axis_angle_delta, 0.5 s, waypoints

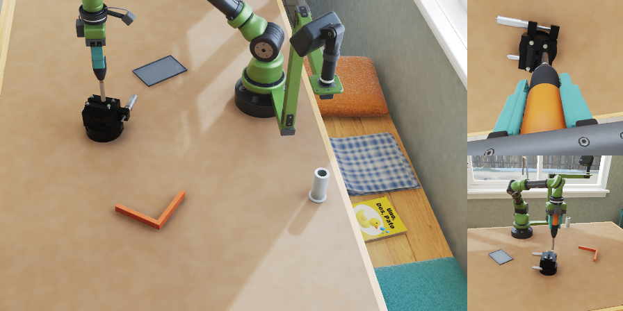R 470 118 272, 1 0 -100, 0 100 0, 36. Camera 364 1585 1354, -13 -70 -70, -99 14 4

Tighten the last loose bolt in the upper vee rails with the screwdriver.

position: -0.4 0.2 -0.5; rotation: 0.70 0.70 -0.12 0.4; gripper: 2.6
